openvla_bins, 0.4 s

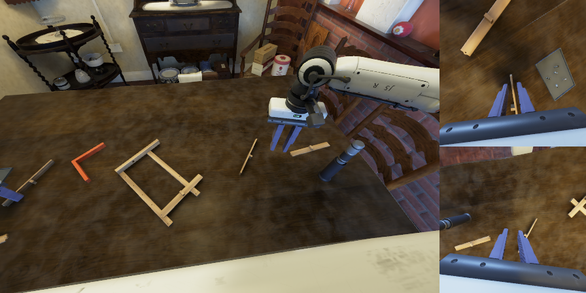R 190 0 532, 0 60 80, -99 -13 10, 28. L -730 172 584, -21 54 81, -93 -36 0, 25. Base. Head -7 53. Camera 590, 0 -61 -80

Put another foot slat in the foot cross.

128 128 128 128 128 128 55 128 128 128 128 127 129 0 128 128 128 128 128
